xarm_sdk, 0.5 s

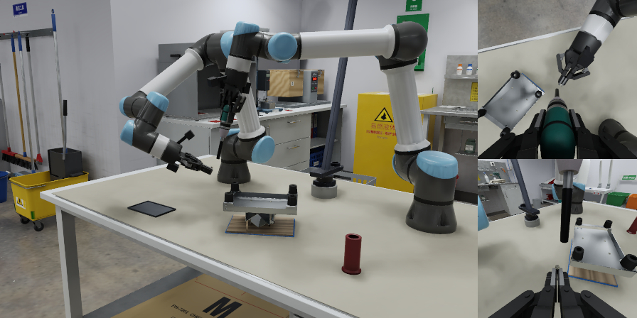R 453 -208 159, -63 63 -46, 71 71 0, 2. L 409 -145 341, 13 -18 -97, -29 -95 13, 35. Camera 1437 778 503, -74 -63 -22, -65 76 0
right.set_servo_cartesian([452.7, -207.5, 158.7, -179.9, -62.5, 134.9])
right.set_gripper_position(16)
left.set_servo_cartesian([409.2, -145.2, 341.2, 172.3, -10.3, -15.6])
left.set_gripper_position(350)

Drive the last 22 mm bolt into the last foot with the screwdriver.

right.set_servo_cartesian([452.7, -207.7, 158.8, -179.9, -62.5, 134.9])
right.set_gripper_position(0)
left.set_servo_cartesian([399.0, -147.7, 321.4, 165.5, -15.0, 0.4])
left.set_gripper_position(251)
